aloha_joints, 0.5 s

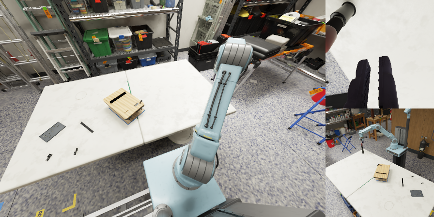R joints 41 42 -4 72 -20 80 -67, 500 -420 288, -2 1 -100, 2 100 1, 12. Torso joints 550. Base. Camera 11 159 772, 59 -21 -78, -34 -94 0
[0.723, 0.740, -0.068, 1.249, -0.355, 1.399, -1.164, 0.17, 0.550, 0.000, 0.000, 0.000]

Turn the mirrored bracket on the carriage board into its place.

[0.531, 0.653, -0.080, 1.501, -0.273, 1.227, -0.834, 0.17, 0.550, 0.000, 0.000, 0.000]
